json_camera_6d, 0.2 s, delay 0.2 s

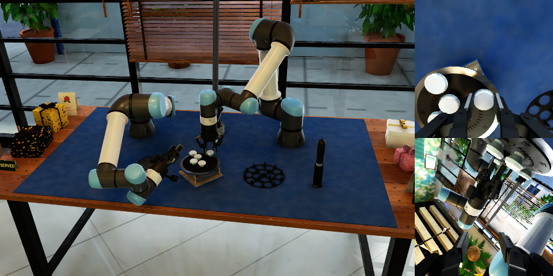R -141 51 1782, 54 -69 48, -58 12 81, 53. L 13 55 1939, 4 86 50, 98 -12 12, 35. Camera 1867, -4 -87 -49
{"right": {"position": [-0.141, 0.051, 1.782], "rotation": [0.615, 0.712, 0.339, -0.579, 0.115, 0.807], "gripper": 0.053}, "left": {"position": [0.013, 0.055, 1.939], "rotation": [-0.168, -0.489, 0.856, 0.985, -0.122, 0.124], "gripper": 0.035}}

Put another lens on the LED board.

{"right": {"position": [-0.141, 0.051, 1.782], "rotation": [0.615, 0.712, 0.339, -0.579, 0.115, 0.807], "gripper": 0.053}, "left": {"position": [0.014, 0.057, 1.941], "rotation": [-0.164, -0.491, 0.856, 0.986, -0.097, 0.133], "gripper": 0.020}}
